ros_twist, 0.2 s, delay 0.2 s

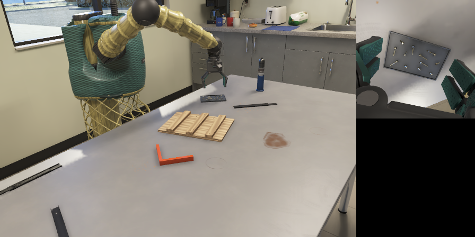R 672 -172 851, 1 0 -100, -98 -20 -1, 103. Base. Camera 831 -1717 1374, -22 88 -42, 98 21 -6

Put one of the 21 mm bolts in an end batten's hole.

twist: {linear: {x: 0.000, y: 0.000, z: 0.000}, angular: {x: 0.00, y: 0.00, z: 0.00}}
gripper: {position: 0.100}
cmd_vel: {linear: {x: 0.000, y: 0.000}, angular: {z: 0.00}}
